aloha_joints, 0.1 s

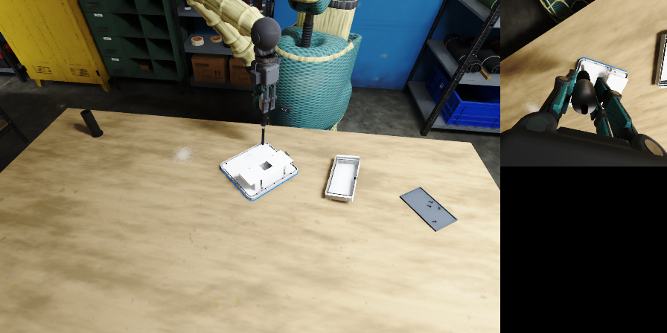R joints 146 22 70 110 -40 -79 -88, 517 69 211, 2 2 -100, 32 95 3, 32. Torso joints 302. Base. Camera 1209 475 750, -57 -38 -73, -55 83 -1
[2.555, 0.390, 1.215, 1.921, -0.702, -1.371, -1.531, 0.29, 0.302, 0.000, 0.000, 0.000]

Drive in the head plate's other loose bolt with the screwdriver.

[2.554, 0.387, 1.214, 1.918, -0.698, -1.378, -1.533, 0.00, 0.302, 0.000, 0.000, 0.000]
